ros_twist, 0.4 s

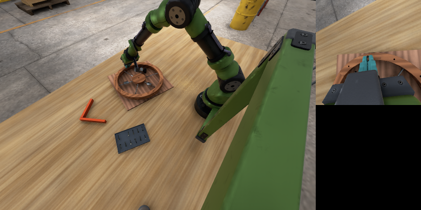R 570 68 55, 57 -5 -82, -20 -97 -9, 6. Camera 23 444 534, 34 -44 -83, -79 -61 0

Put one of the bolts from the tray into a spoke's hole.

twist: {linear: {x: 0.000, y: 0.001, z: -0.007}, angular: {x: 0.00, y: 0.00, z: 0.00}}
gripper: {position: 0.021}
